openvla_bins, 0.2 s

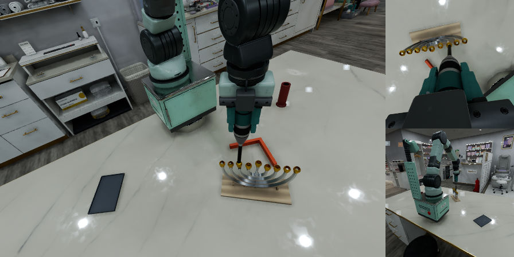R 114 -8 401, 14 70 70, -97 -5 24, 37. Camera 1330, -15 -72 -68

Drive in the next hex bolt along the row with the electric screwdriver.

128 125 126 128 128 128 57
